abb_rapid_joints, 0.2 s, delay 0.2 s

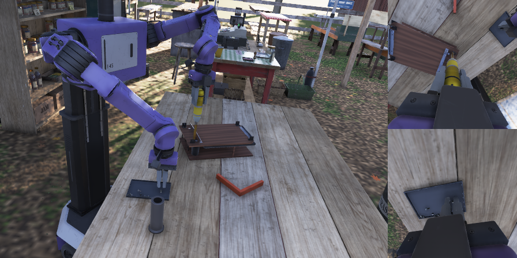R joints 101 29 42 90 -62 -56 -55, 515 -189 33, 1 0 -100, 85 52 0, 8. L joints 118 28 64 101 -41 -89 61, 480 75 264, 0 -1 -100, -48 -88 1, 34. Torso joints 777. Base. Camera 1014 -883 685, -44 78 -45, 84 53 10
T_ROB_R: MoveAbsJ [100.9,28.9,41.9,89.6,-62.4,-56.0,-55.0], vmax, fine, tool0;
T_ROB_R: g_MoveTo 7.8;
T_ROB_L: MoveAbsJ [118.2,28.0,64.3,100.8,-40.7,-88.8,61.2], vmax, fine, tool0;
T_ROB_L: g_MoveTo 33.7;
Set_torso [776.9];
Set_base [0.0,0.0,0.0];

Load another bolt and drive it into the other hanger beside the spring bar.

T_ROB_R: MoveAbsJ [97.6,31.0,44.1,85.8,-62.8,-57.3,-59.8], vmax, fine, tool0;
T_ROB_R: g_MoveTo 8.9;
T_ROB_L: MoveAbsJ [117.9,28.0,64.2,100.9,-41.2,-88.4,61.3], vmax, fine, tool0;
T_ROB_L: g_MoveTo 0.4;
Set_torso [780.9];
